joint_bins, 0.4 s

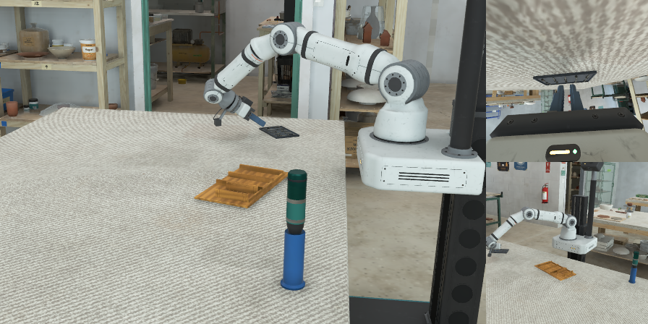R joints 31 72 58 -46 87 -42, 500 -456 806, -71 -41 -57, 49 -87 0, 11. Torso joints 480. Base. Camera 302 1738 1335, 11 -95 -30, -99 -12 1

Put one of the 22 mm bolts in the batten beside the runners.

135 112 157 117 111 130 26 128 128 128 128
